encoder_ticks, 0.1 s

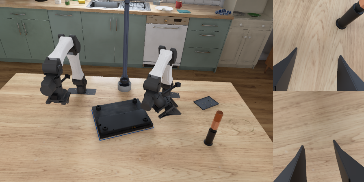R joints -5 10 93 77 90 -5, 332 -331 125, 0 0 -100, 0 100 0, 50. L joints 24 21 93 83 131 -54, 379 310 143, 7 69 -72, 99 4 14, 72. Camera 1206 48 850, -81 3 -58, 0 100 5
1986,2162,3103,2930,3074,1988,50,2322,2289,3104,2988,3541,1434,72

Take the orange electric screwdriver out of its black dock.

1986,2162,3103,2930,3074,1988,50,2266,2322,3068,2967,3627,1341,72
